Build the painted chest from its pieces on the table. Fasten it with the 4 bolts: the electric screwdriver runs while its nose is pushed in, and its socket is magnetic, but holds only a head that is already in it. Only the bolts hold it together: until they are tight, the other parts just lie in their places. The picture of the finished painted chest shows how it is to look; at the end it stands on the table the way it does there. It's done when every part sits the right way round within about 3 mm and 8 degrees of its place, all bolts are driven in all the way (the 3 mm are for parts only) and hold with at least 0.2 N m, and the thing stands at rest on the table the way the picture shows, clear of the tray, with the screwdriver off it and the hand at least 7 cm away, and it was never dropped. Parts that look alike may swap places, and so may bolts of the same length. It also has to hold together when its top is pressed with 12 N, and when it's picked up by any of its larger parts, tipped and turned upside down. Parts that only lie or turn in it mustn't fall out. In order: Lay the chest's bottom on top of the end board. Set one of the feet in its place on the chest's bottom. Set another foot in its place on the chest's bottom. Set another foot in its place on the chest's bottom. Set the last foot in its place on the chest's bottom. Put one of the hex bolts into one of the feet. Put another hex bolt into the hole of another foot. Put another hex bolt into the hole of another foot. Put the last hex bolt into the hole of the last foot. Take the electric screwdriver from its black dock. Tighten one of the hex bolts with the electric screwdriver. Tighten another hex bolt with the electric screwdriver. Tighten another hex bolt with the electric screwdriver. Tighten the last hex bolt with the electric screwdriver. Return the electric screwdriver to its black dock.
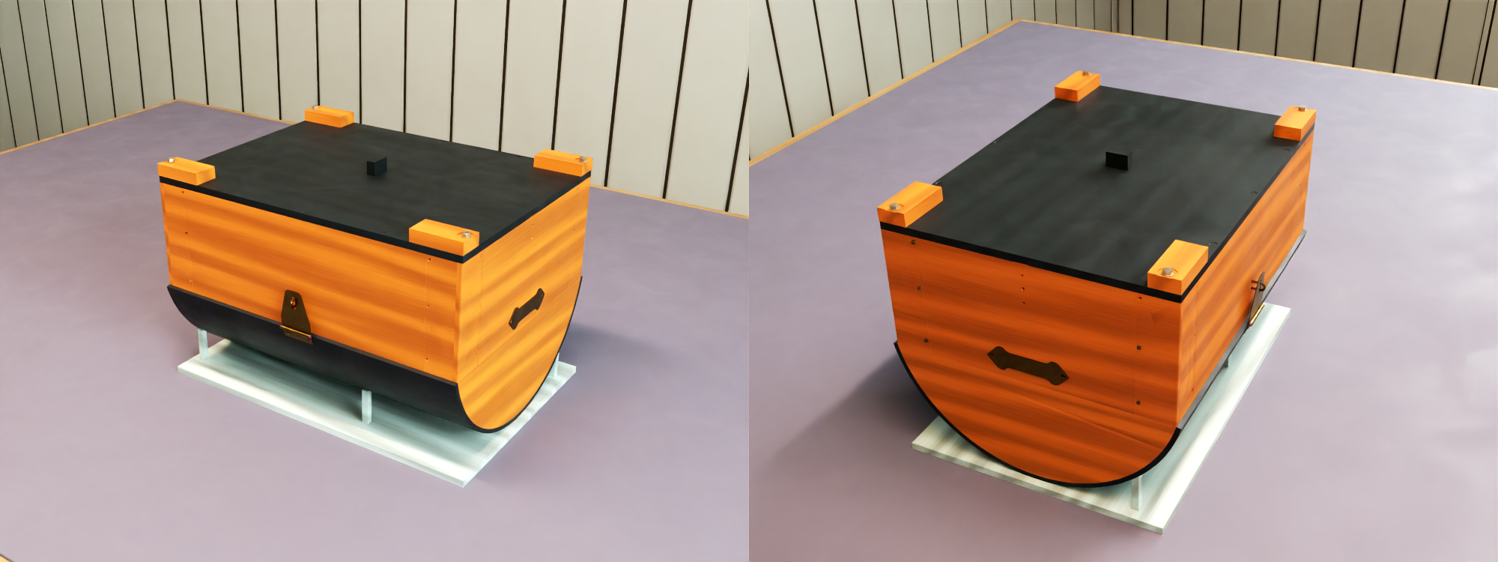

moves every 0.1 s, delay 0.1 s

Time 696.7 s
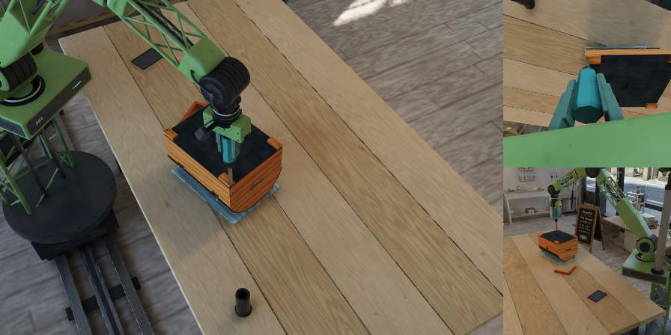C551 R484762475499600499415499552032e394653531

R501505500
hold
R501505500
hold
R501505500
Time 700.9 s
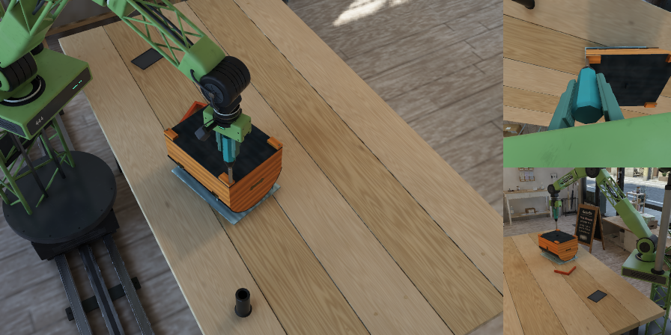C551 R484760474499600500415499552032e394653531

R504481464500504499500
R505492452500506500500
R506499448500507500500
R506502448499507500500
R505508449499507500500
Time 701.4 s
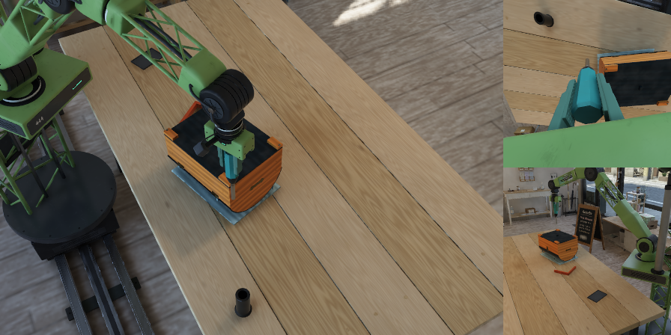C551 R487754453499600500420500560032e396661520

R506513449500507500500
R506516448500507500500
R506520448500507500500
R506524450499507500500
R506527452499507500500
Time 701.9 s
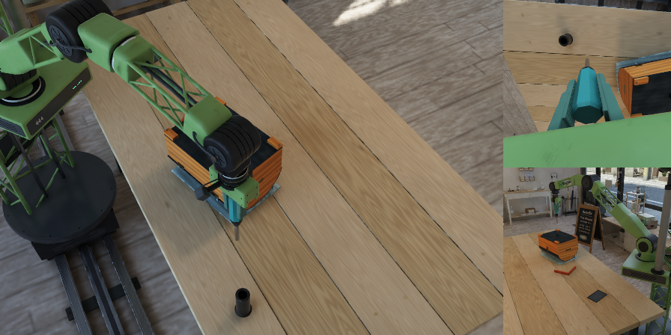C551 R490762425499600500429499570032e403680501

R506531456500506500500
R506533462500506500500
R506533470500505499500
R504530481499504499500
R501526490
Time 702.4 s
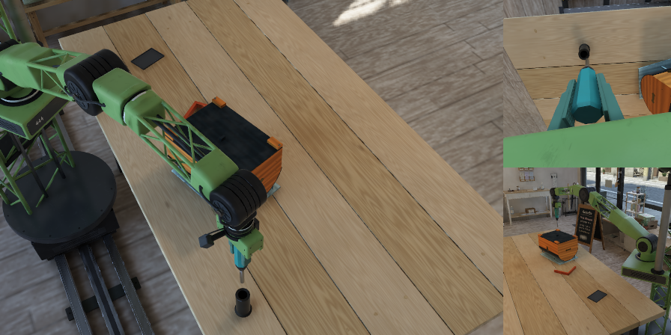C551 R493779405499600500436499577032e410707485

R500520497
R500512499500500500500
R500507500
hold
hold
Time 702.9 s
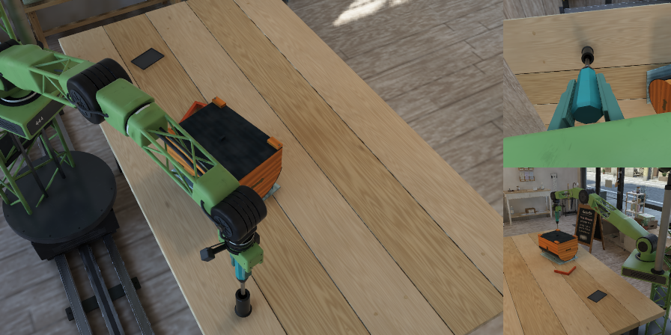C551 R493788404499600500437500578032e410712483

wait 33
R500500500
R500502500
R500505500
R500507500
R500508500
